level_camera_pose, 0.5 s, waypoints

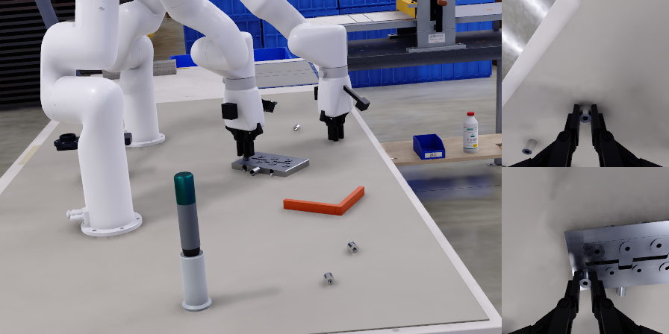R -54 536 1882, 0 100 0, 73 0 -69, 15. L 189 558 2054, 0 100 0, -68 0 -73, 16. Camera 588, -2 30 95, 100 7 0
R487634721500600500573500431015 L547640763500600500432500427016

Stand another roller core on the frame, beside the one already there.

R487634721500600500573500431030 L547640763500600500431500427000
